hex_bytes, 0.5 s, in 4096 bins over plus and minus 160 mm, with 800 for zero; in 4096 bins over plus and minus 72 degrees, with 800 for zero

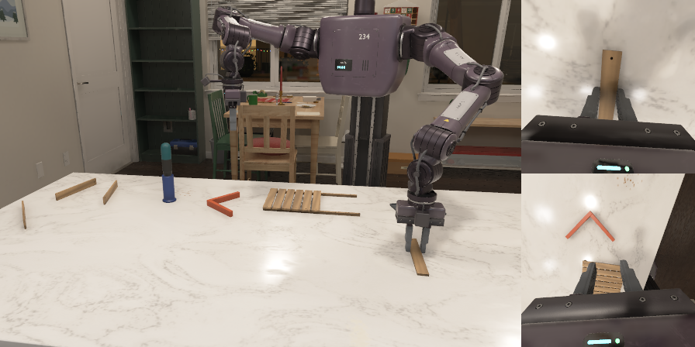R -91 252 1340, 0 100 0, -7 0 100, 38. L 404 501 958, 0 100 0, 98 0 -20, 26. Base. Camera 1273, 0 30 95, 100 0 0

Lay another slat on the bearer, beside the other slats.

7F97FD7FD800800800A8796A6BE5D27D77F3A1ACEC800800800
